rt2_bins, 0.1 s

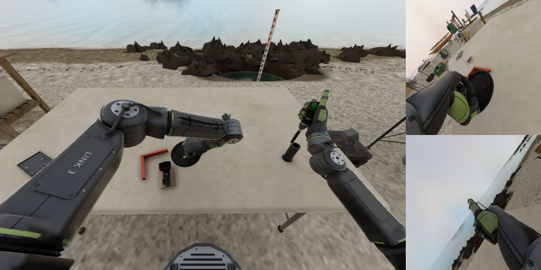R 552 -345 303, 82 54 19, 52 -84 16, 0, tips 66 95 80, 22 45 81, 5 36 71, -11 33 68, -29 47 75. L 474 44 103, 4 19 -98, -20 -96 -20, 0, tips 18 -35 106, 19 -55 108, 7 -45 63, -10 -43 56, -22 -42 51. Base. Head 0 45. Camera 104 -3 587, 71 0 -71, 0 -100 0

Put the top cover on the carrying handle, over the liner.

0 128 128 128 128 128 128 255 128 128 128 128 128 128 128 128 128 128 128 128 128 128 128 128 128 129 128 128 125 255 128 128 128 128 128 128 128 128 128 128 128 128 128 128 128 128 128 128 128 128
